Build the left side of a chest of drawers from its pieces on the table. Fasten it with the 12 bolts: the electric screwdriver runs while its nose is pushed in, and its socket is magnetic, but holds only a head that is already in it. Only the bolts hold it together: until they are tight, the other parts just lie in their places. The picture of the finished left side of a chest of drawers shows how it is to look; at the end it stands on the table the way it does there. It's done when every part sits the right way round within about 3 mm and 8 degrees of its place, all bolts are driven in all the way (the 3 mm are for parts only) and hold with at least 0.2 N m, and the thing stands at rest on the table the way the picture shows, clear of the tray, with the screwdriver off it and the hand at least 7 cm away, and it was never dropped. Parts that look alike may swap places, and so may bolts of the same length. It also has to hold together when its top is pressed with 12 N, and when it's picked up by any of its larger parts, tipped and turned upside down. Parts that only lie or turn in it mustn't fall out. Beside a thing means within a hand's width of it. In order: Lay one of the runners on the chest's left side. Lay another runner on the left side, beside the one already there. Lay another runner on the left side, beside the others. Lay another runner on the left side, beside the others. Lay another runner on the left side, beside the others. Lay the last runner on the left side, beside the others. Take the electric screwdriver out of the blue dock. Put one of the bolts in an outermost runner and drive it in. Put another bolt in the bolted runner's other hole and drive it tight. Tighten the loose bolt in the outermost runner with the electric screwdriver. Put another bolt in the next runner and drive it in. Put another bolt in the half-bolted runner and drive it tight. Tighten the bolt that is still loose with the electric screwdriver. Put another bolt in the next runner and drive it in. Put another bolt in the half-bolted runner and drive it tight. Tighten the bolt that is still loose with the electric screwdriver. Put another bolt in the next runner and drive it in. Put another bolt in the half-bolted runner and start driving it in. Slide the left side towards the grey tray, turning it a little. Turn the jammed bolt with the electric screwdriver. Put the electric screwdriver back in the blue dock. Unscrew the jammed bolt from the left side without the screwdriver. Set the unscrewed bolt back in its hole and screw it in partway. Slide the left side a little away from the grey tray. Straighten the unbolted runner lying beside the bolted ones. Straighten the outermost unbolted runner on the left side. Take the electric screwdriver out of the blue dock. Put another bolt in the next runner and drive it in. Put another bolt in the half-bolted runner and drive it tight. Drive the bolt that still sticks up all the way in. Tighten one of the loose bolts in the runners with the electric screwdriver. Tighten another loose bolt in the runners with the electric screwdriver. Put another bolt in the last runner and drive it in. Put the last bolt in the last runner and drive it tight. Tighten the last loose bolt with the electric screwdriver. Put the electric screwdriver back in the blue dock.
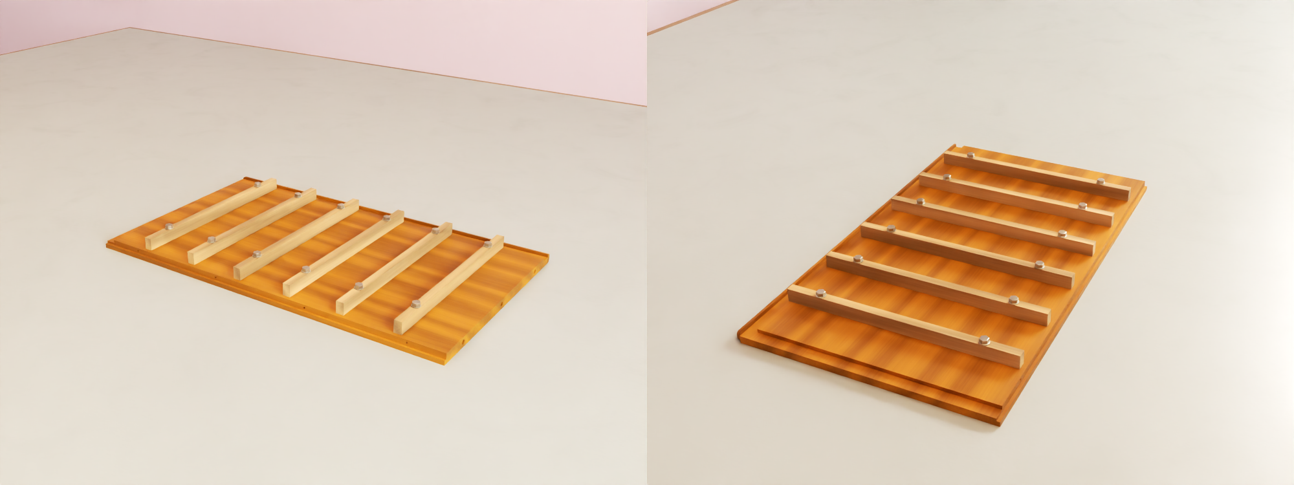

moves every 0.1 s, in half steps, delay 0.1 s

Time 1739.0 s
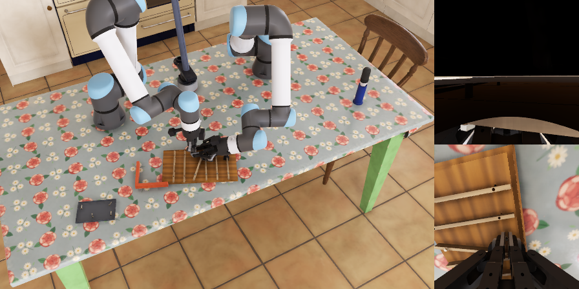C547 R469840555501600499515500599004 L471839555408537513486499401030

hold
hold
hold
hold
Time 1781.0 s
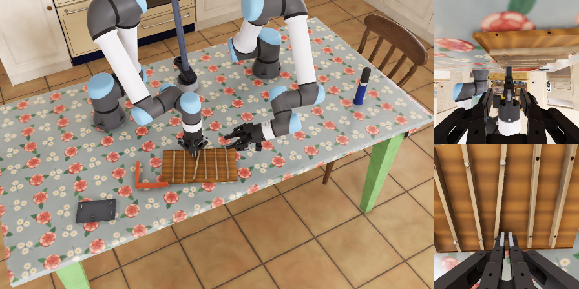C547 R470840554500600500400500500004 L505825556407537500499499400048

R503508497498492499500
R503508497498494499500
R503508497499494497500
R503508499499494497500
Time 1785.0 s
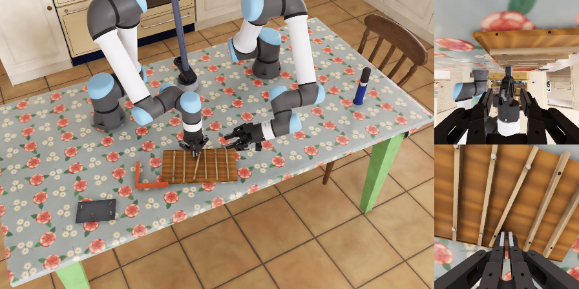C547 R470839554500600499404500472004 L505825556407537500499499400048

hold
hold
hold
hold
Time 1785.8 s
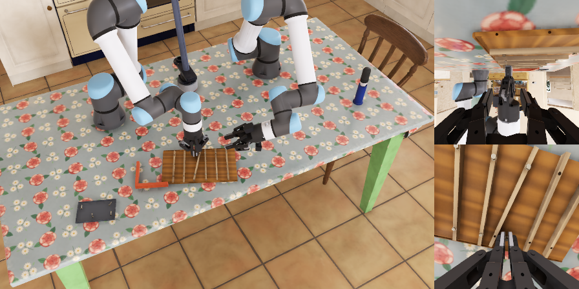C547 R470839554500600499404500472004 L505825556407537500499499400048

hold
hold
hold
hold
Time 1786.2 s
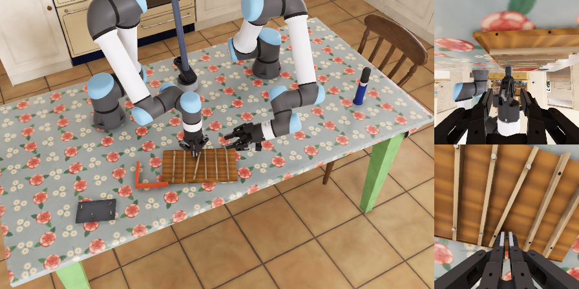C547 R470839554500600499404500472004 L505825556407537500499499400048

hold
hold
hold
hold
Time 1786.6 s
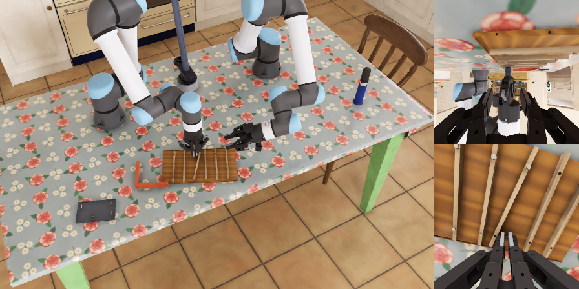C547 R470839554500600499404500472004 L505825556407537500499499400048

hold
hold
hold
hold
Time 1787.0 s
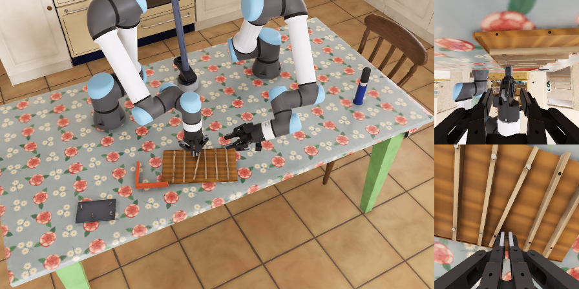C547 R470839554500600499404500472004 L505825556407537500499499400048

hold
hold
hold
hold
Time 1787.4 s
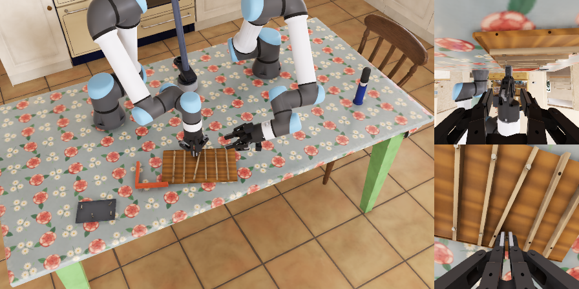C547 R470839554500600499404500472004 L505825556407537500499499400048

hold
hold
hold
hold
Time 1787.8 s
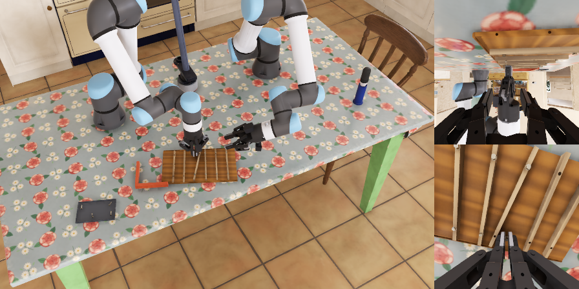C547 R470839554500600499404500472004 L505825556407537500499499400048

hold
hold
hold
hold
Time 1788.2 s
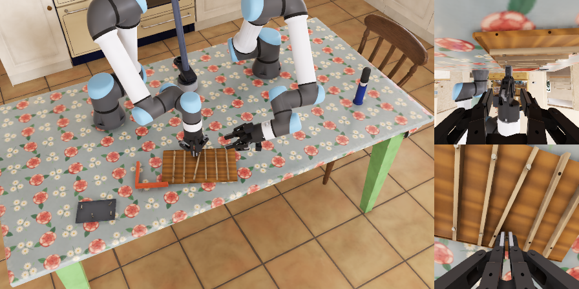C547 R470839554500600500404500472004 L505825556407537500499499400048

hold
hold
hold
hold
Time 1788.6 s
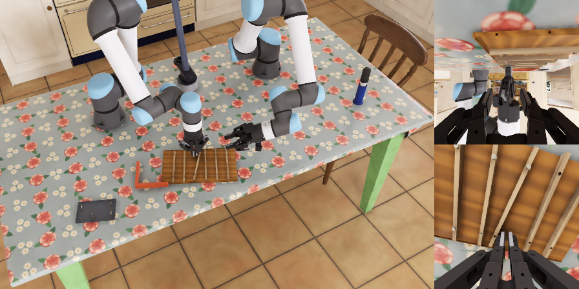C547 R470839554500600500404500472004 L505825556407537500499499400048

hold
hold
hold
hold
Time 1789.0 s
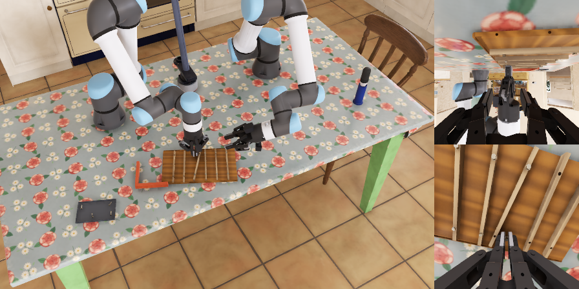C547 R470839554500600500404500472004 L505825556407537500499499400048

hold
hold
hold
hold
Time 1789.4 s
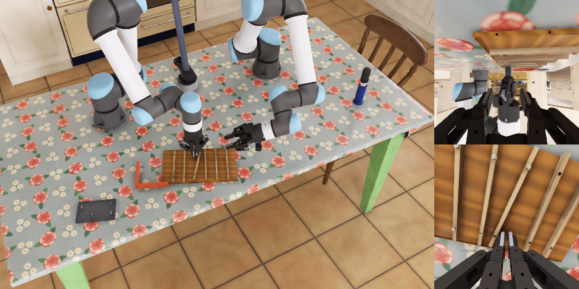C547 R470839554500600500404500472004 L505825556407537500499499400048

hold
hold
hold
hold
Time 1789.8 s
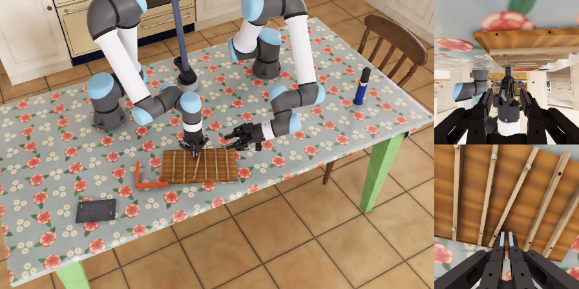C547 R470839554500600500404500472004 L505825556407537500499499400048

hold
hold
hold
hold
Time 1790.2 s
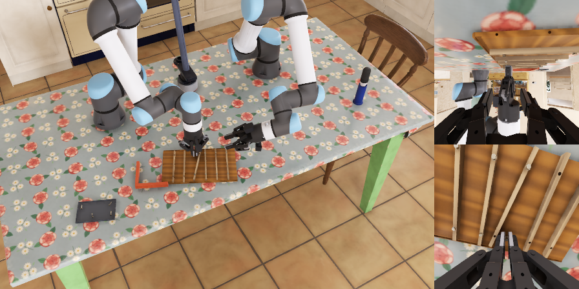C547 R470839554500600500404500472004 L505825556407537500499499400048

hold
hold
hold
hold
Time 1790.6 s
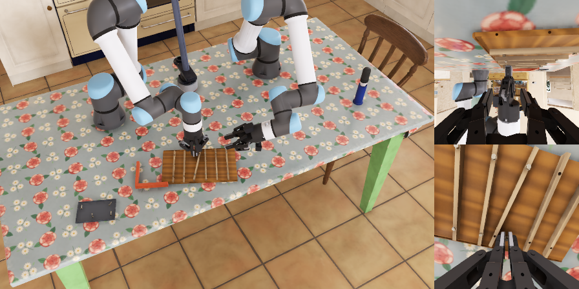C547 R470839554500600500404500472004 L505825556407537500499499400048

hold
hold
hold
R503508499
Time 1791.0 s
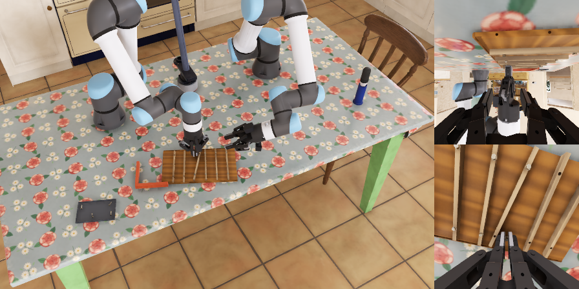C547 R470839554500600500404500472004 L505825556407537500499499400048

R503502499
R503498499
hold
R502498501500500500514
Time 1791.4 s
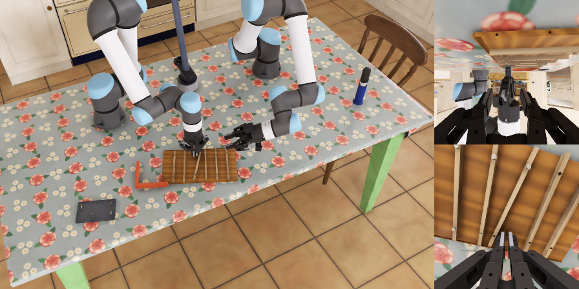C547 R471839554500600500404500472004 L505825556407537500499499400048

R502498501500500500504
hold
hold
hold
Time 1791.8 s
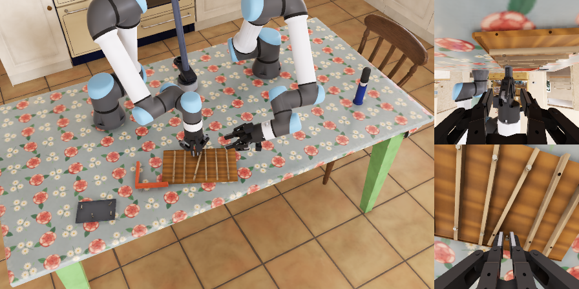C547 R471839554500600500404500472010 L505825556407537500499499400048

hold
R499500502
R498500505
R496500509500516500500
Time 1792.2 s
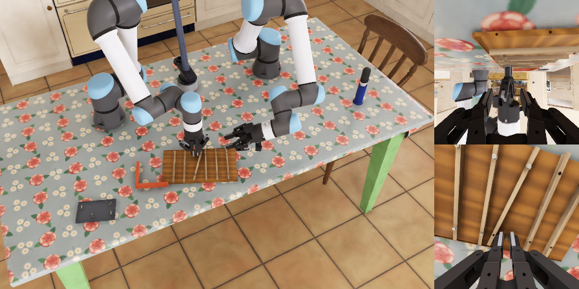C547 R471839554500600500404500472010 L505825556407537500499499400048

R498500505500558500500
R500498500500592500500
R500498500500604500500
R500500500500606500500
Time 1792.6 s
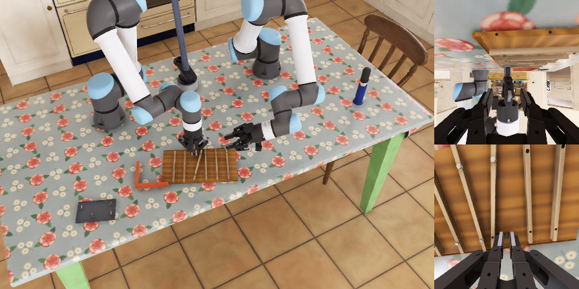C547 R470839555500600500402500521010 L505825556407537500499499400048

R500500500500606500500
R500500500500606500500
R500500500500608500500
R500500500500608500500
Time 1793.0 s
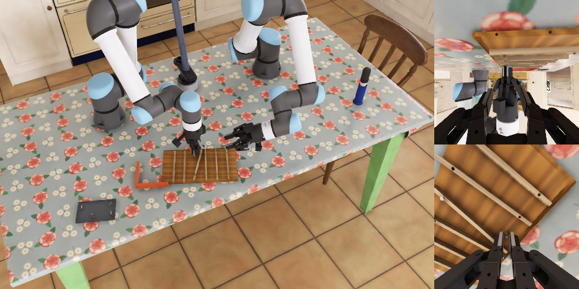C547 R470839555501600500448500585010 L505825556407537500499499400048

R500500500500606500500
R500500500500606500500
R500500500500606500500
R500500500500606500500
